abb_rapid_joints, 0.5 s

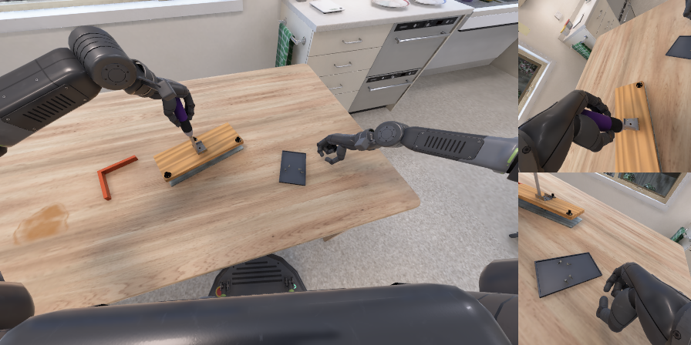R joints 96 66 -119 98 116 -25 -13, 482 -269 35, -13 28 -95, 87 49 2, 2, tips 17 35 106, 18 59 107, 6 43 74, -10 40 66, -22 39 60. L joints 92 52 -77 107 72 -71 24, 526 194 207, 1 11 -99, -87 50 5, 23, tips 15 -27 124, 24 -65 125, 7 -64 125, -10 -43 56, -22 -42 51. Torso joints 243. Base. Head -3 53. Camera 107 -5 557, 53 -4 -85, -6 -100 0
T_ROB_R: MoveAbsJ [96.2,65.6,-118.8,97.6,115.5,-25.2,-12.7], vmax, fine, tool0;
T_ROB_R: g_MoveTo 1.6;
T_ROB_R: Set_thumb [17.5,34.5,106.4];
T_ROB_R: Set_index [18.3,59.0,107.4];
T_ROB_R: Set_middle [6.1,43.3,74.3];
T_ROB_R: Set_ring [-9.6,40.4,66.4];
T_ROB_R: Set_little [-21.6,39.4,59.9];
T_ROB_L: MoveAbsJ [92.0,51.9,-77.4,106.8,72.0,-71.0,24.5], vmax, fine, tool0;
T_ROB_L: g_MoveTo 22.9;
T_ROB_L: Set_thumb [14.8,-26.5,124.1];
T_ROB_L: Set_index [23.7,-64.8,125.2];
T_ROB_L: Set_middle [6.8,-64.1,124.8];
T_ROB_L: Set_ring [-10.3,-42.9,55.9];
T_ROB_L: Set_little [-21.7,-41.9,51.0];
Set_torso [243.2];
Set_base [0.0,0.0,0.0];
Set_head [-3.4,52.8];

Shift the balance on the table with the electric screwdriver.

T_ROB_R: MoveAbsJ [96.3,65.6,-118.8,97.6,115.5,-25.2,-12.6], vmax, fine, tool0;
T_ROB_R: g_MoveTo 1.2;
T_ROB_R: Set_thumb [17.5,34.6,106.4];
T_ROB_R: Set_index [18.1,59.1,107.3];
T_ROB_R: Set_middle [6.1,43.2,74.3];
T_ROB_R: Set_ring [-9.7,40.2,65.7];
T_ROB_R: Set_little [-21.5,39.4,59.5];
T_ROB_L: MoveAbsJ [91.7,52.1,-77.2,106.6,72.9,-70.3,22.9], vmax, fine, tool0;
T_ROB_L: g_MoveTo 7.9;
T_ROB_L: Set_thumb [18.3,-50.8,116.1];
T_ROB_L: Set_index [21.3,-49.2,120.1];
T_ROB_L: Set_middle [6.7,-58.7,122.7];
T_ROB_L: Set_ring [-10.3,-43.0,55.5];
T_ROB_L: Set_little [-21.3,-41.9,51.2];
